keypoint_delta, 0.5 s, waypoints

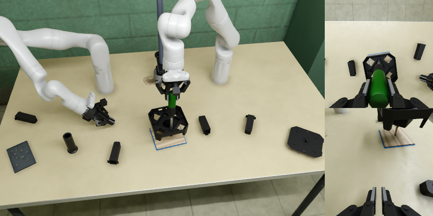R -261 1061 910, 69 72 8, 11 0 -99, 10. L 34 793 811, 0 100 1, -99 0 -12, 31. Camera 1121, 0 73 68, 100 1 0

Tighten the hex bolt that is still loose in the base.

R499501500502498500502498500 L500509500530500504469500496
